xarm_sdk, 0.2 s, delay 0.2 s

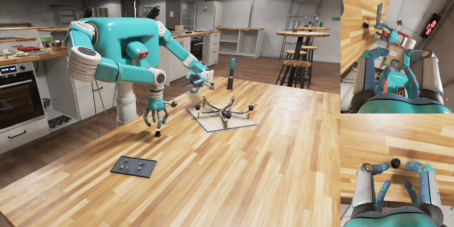R 386 -193 69, 0 0 -100, -59 -81 0, 50, tips 0 -31 123, 31 0 123, 0 32 123, -31 0 123. L 404 72 189, 0 -100 0, 93 0 37, 50, tips 0 32 123, 32 0 123, 0 -31 123, -32 0 123. Base. Camera 930 -890 512, -51 76 -41, 83 56 0
right.set_servo_cartesian([386.3, -192.9, 69.1, 179.9, -0.3, -36.1])
right.set_gripper_position(339)
right.move_thumb(0.0, -31.4, 123.0)
right.move_index(31.1, 0.0, 123.2)
right.move_middle(0.0, 32.3, 122.7)
right.move_ring(-31.5, 0.0, 123.0)
left.set_servo_cartesian([404.1, 72.3, 189.1, 89.7, 68.0, -0.5])
left.set_gripper_position(334)
left.move_thumb(0.0, 31.7, 123.1)
left.move_index(32.1, 0.0, 123.1)
left.move_middle(0.0, -31.3, 123.3)
left.move_ring(-32.0, 0.0, 123.4)
base.move(0.0, 0.0, 0.0)

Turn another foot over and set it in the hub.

right.set_servo_cartesian([388.3, -189.4, 57.5, 179.9, -0.2, -36.1])
right.move_thumb(0.0, -31.2, 122.2)
right.move_index(31.4, 0.0, 122.6)
right.move_middle(0.0, 32.1, 122.7)
right.move_ring(-31.5, 0.0, 123.5)
left.set_servo_cartesian([404.2, 72.3, 189.1, 89.7, 68.0, -0.5])
left.move_thumb(0.0, 31.8, 123.1)
left.move_index(32.0, 0.0, 123.2)
left.move_middle(0.0, -31.8, 123.1)
left.move_ring(-32.3, 0.0, 123.6)
